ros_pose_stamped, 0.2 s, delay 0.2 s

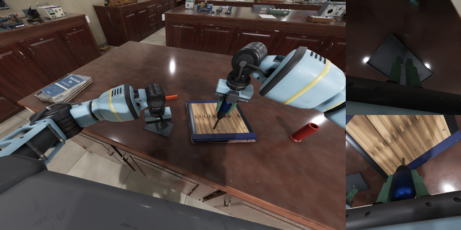R 562 -125 171, 0 1 -100, -17 -99 0, 35. L 508 146 35, 1 0 -100, -38 93 0, 11. Base. Head 12 50. Camera 198 16 522, 64 13 -76, 20 -98 0
right_pose: {position: {x: 0.5620, y: -0.1250, z: 0.1707}, orientation: {x: -0.996, y: 0.084, z: 0.003, w: 0.003}}
right_gripper: {position: 0.0348}
left_pose: {position: {x: 0.5078, y: 0.1460, z: 0.0353}, orientation: {x: -0.193, y: 0.981, z: 0.001, w: 0.003}}
left_gripper: {position: 0.0112}
base: {forward: 0.0000, left: 0.0000, turn_left: 0.000}
head: {pan: 0.202, tilt: 0.866}

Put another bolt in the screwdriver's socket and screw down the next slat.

right_pose: {position: {x: 0.5621, y: -0.1251, z: 0.1662}, orientation: {x: -0.996, y: 0.085, z: 0.003, w: 0.003}}
right_gripper: {position: 0.0249}
left_pose: {position: {x: 0.5082, y: 0.1459, z: 0.0351}, orientation: {x: -0.193, y: 0.981, z: 0.001, w: 0.003}}
